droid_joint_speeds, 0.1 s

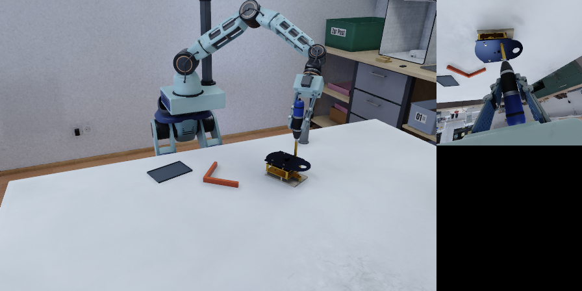R joints -63 51 -39 77 -18 56 96, 615 232 205, 46 -52 -72, 76 65 1, 34. Torso joints 315. Base. Camera 1581 -430 663, -85 32 -43, 35 93 -1

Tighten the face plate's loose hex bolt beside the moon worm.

[-0.01, 0.00, 0.00, 0.01, 0.00, 0.00, 0.01, 0.86, -0.001, 0.000, 0.000, 0.00]
